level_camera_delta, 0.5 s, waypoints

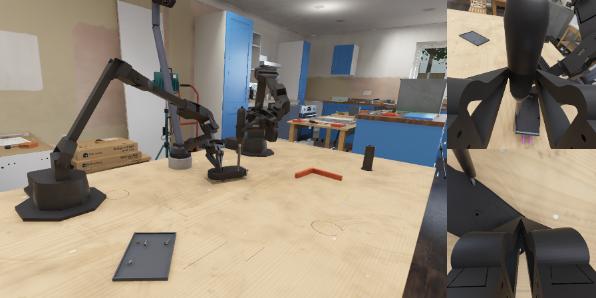R -6 286 902, 29 88 -37, -41 -23 -88, 0. L 68 135 900, -81 39 -43, -52 -14 84, 32. Camera 337, 1 23 97, 100 -4 0

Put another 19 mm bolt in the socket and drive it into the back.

R500500500500500500501 L499501515490501499490
